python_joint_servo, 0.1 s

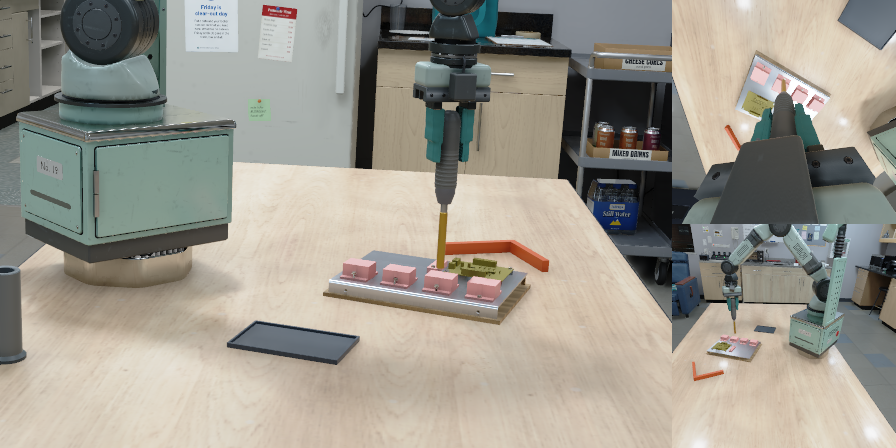R joints -40 36 -7 99 6 45 54, 412 257 230, 0 0 -100, -41 -91 0, 31. Camera 1439 -890 502, -71 66 -24, 67 74 4
arm.servo_j([-0.696, 0.630, -0.122, 1.724, 0.106, 0.791, 0.947])
arm.gripper.move(0.031)

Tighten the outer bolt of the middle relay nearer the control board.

arm.servo_j([-0.696, 0.635, -0.121, 1.736, 0.107, 0.773, 0.946])
arm.gripper.move(0.000)
